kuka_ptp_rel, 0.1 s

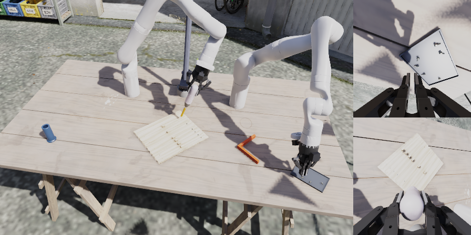R joints 88 33 14 85 17 76 98, 259 76 222, 35 -30 -89, -6 -95 29, 35. L joints -57 49 -40 99 52 30 147, 552 613 59, 30 8 -95, -37 93 -4, 8. Camera 1323 159 1017, -72 -12 -68, -16 99 0

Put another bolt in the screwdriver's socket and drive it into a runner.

R: GRIP(25.4)
L: PTP_REL {A1 -0.23, A2 0.83, A3 -0.18, A4 -0.77, A5 0.18, A6 0.28, A7 1.06}
L: GRIP(9.0)
